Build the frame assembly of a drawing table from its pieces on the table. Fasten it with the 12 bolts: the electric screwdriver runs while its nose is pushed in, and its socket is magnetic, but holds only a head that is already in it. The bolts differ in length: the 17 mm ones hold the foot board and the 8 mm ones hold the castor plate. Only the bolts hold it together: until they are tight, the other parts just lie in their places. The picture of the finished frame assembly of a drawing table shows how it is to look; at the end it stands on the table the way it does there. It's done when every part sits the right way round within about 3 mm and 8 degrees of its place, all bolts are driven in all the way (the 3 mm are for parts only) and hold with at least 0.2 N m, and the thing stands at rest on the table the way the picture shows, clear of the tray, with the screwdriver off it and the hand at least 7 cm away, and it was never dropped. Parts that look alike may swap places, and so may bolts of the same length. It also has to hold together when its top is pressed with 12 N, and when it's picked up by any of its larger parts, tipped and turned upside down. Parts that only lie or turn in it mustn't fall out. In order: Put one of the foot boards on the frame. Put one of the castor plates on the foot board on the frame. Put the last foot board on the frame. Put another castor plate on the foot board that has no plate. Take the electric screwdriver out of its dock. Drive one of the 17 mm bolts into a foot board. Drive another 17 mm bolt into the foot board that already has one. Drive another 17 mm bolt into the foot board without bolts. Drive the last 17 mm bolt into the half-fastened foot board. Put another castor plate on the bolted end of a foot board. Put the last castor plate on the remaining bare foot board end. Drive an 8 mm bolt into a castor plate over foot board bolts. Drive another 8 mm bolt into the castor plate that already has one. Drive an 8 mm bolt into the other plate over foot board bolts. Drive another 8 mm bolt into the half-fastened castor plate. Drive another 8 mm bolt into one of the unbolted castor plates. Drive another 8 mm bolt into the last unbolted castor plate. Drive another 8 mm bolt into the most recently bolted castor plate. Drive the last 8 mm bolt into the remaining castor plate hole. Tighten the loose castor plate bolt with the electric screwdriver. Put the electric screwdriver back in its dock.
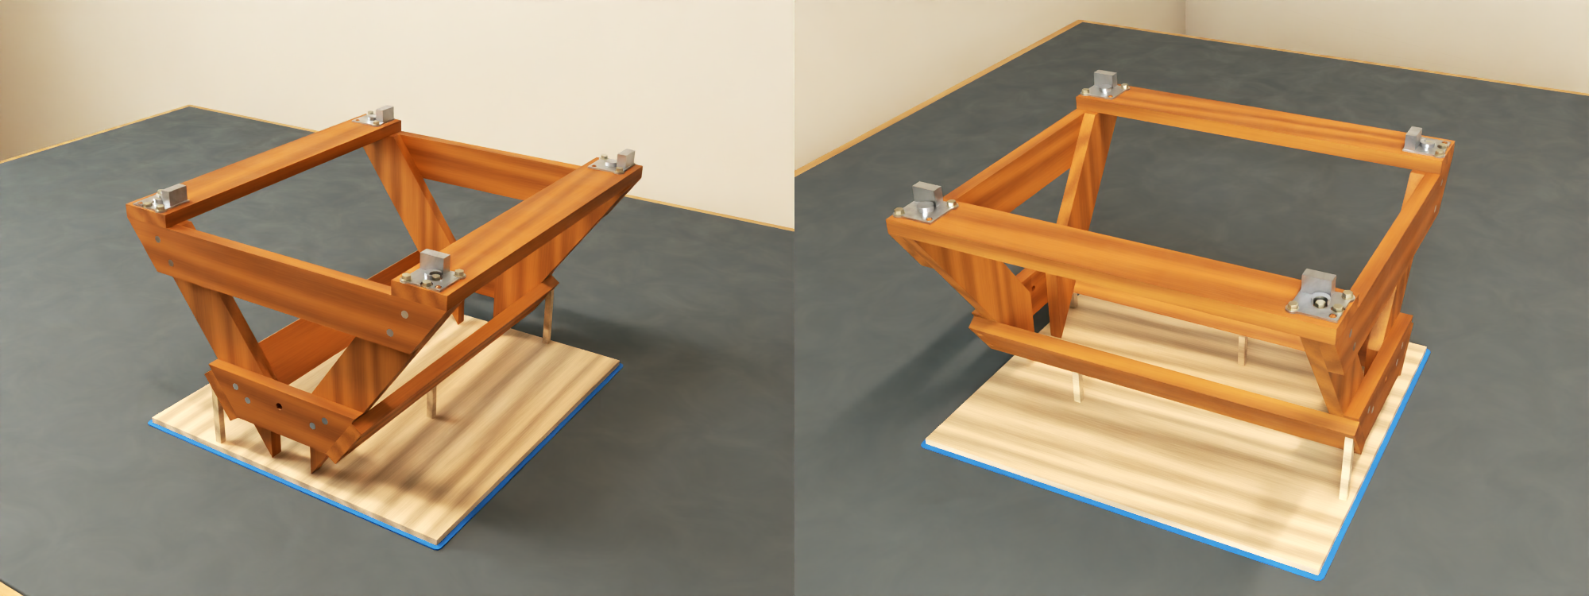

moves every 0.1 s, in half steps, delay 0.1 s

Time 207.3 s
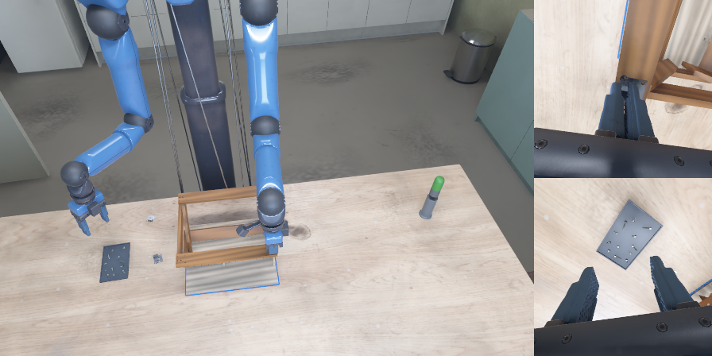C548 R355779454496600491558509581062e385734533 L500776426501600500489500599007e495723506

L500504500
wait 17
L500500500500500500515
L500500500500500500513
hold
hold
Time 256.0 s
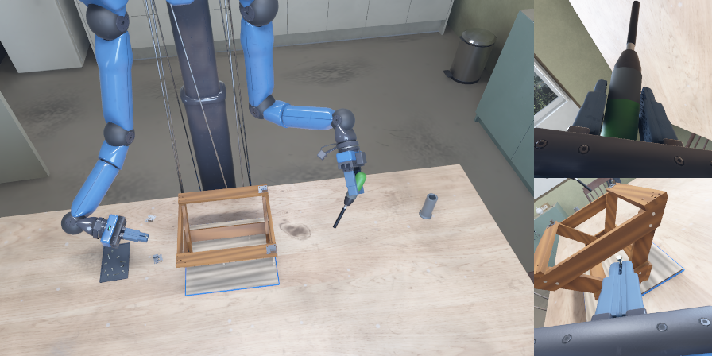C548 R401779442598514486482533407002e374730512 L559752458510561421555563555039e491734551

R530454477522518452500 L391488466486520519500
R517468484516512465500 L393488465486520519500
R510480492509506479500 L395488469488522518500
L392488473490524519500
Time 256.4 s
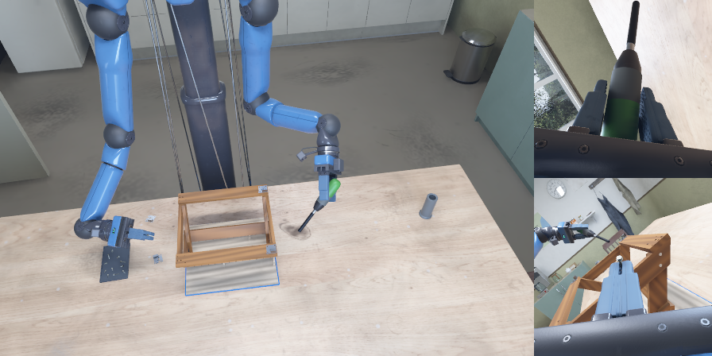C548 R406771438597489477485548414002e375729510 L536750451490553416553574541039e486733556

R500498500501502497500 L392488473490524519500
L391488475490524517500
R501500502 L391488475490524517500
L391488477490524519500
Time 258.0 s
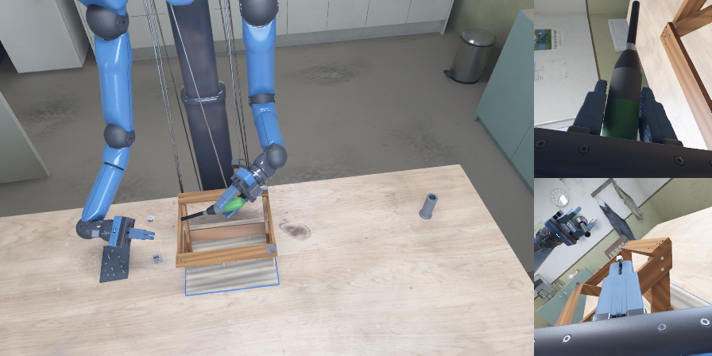C548 R406771438596488476485549414002e375729511 L463743440432526432533594504039e492733559

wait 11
L500498500499500503500
hold
hold
hold
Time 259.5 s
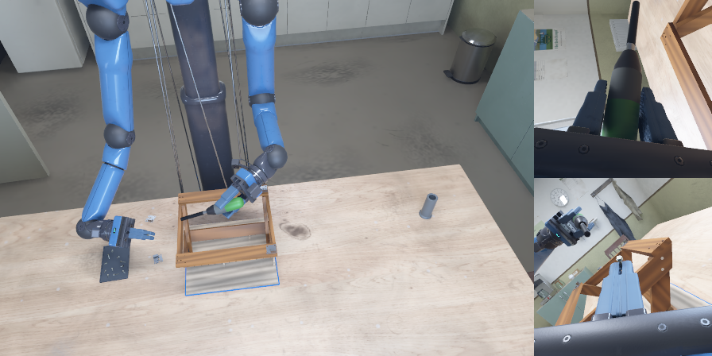C548 R406771438596488476485549414002e375729511 L463743439432525432532595503039e492733559

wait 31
R500500500499500503500 L498498501499502498500
R499504498496498506500 L489496500496506495500
R496510495490496513500 L477494496492512490500
R493518492481492527500 L458492493486522482500
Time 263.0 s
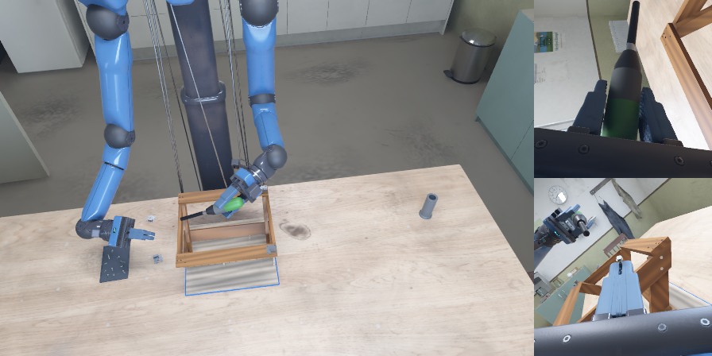C548 R406772438597491478484546413002e375729510 L461743439430526433535594500039e492733557

R490526487475490538500 L442490489479532474500
R487532484470488542500 L426490489474542467500
R484534483469486545500 L416490491471548464500
R484532481470486542500 L415490491468550463500
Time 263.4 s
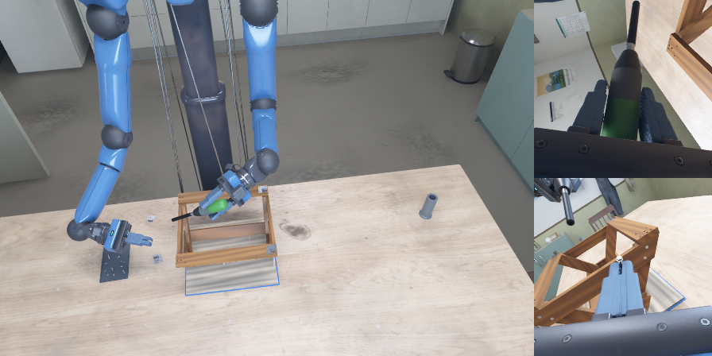C548 R404778435598515485482522404002e374728507 L447741437420532449550582473039e493733545

R484530483474488536500 L415490493466550464500
R489520489481490527500 L415490493467550466500
R493510494490494517500 L415490493469550465500
R497504497495498509500 L419490492468550463500
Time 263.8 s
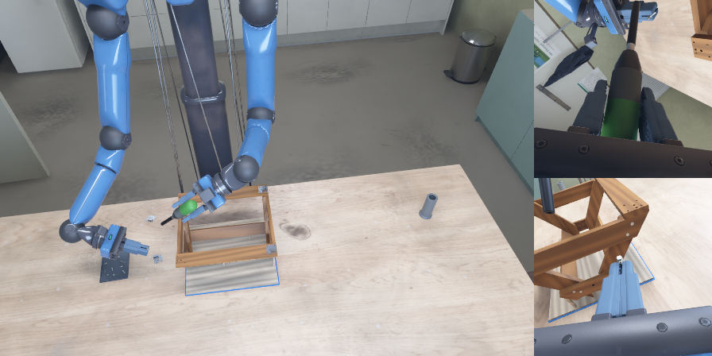C548 R401784432592538489488501401002e374728505 L425740435415547474550552431039e489731527

L423490490467550466500
L424486488467550466500
L426486489469548465500
L429486490469548465500
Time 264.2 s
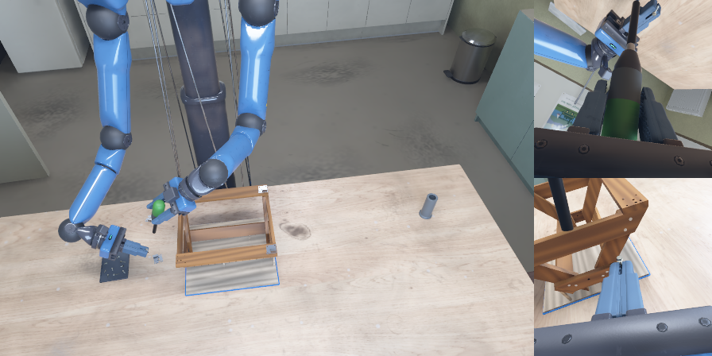C548 R400784431592539489488500401002e374728506 L410738433422562489531523408039e479723510

L438492491472544468500
L457510496480530478500
L478528500489516489500
L494532500496506495500
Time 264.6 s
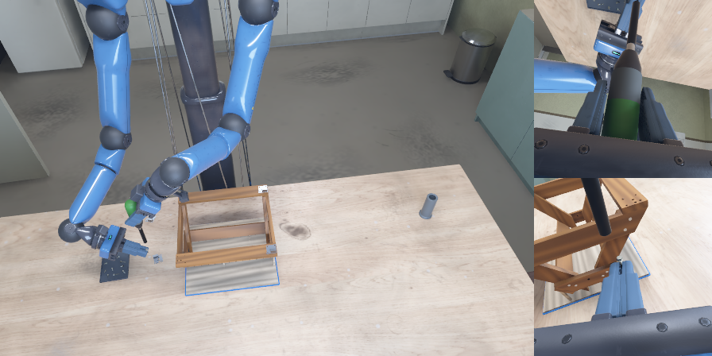C548 R400784431592538489488500401002e374728506 L398740432435576498505502400039e470717502

L502524499
L503512501
hold
hold
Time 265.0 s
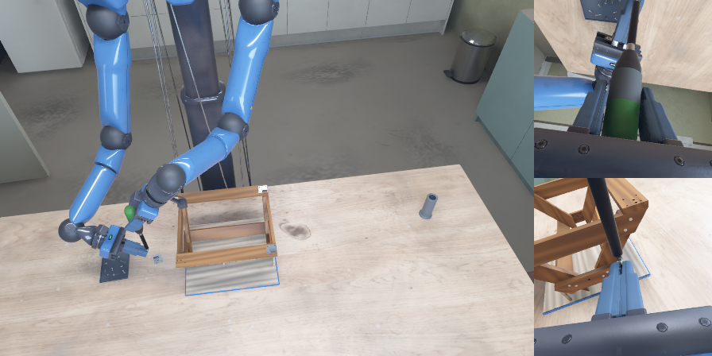C548 R401784431592539489488500401002e374728506 L398744431436576498505501400039e470717503

hold
L501498502
R501498502
hold
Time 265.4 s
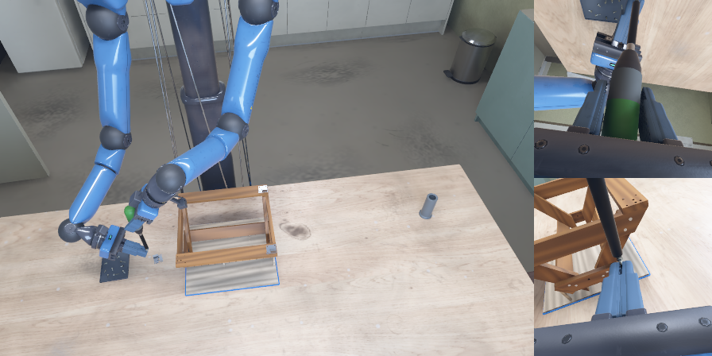C548 R400784431592538489488500401002e374728506 L398744431436576498505501400039e470717503

hold
hold
hold
hold
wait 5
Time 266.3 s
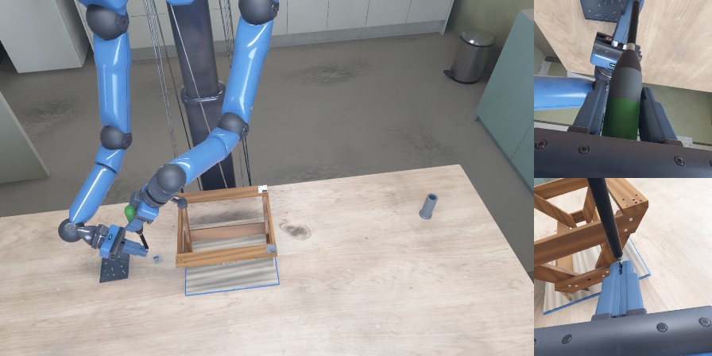C548 R400784431592538489488500401002e374728506 L398744431436576498505501400039e470717503

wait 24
L498500501
hold
L498500501
L500502500
hold
